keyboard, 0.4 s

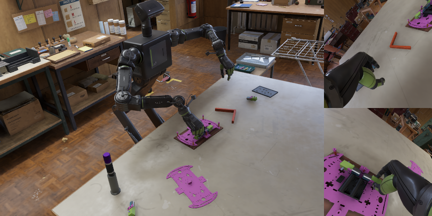R 112 954 1262, 5 99 11, 69 4 -72, 5, tips 16 32 124, 16 59 125, 7 45 62, -10 43 56, -22 42 51. L 353 846 1728, 0 100 0, -51 0 86, 22, tips 15 -21 124, 15 -72 126, 7 -43 74, -10 -41 66, -22 -39 59. Base. Camera 1759, -5 52 85, 100 9 0

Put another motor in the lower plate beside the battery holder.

R> a1 w2 x5
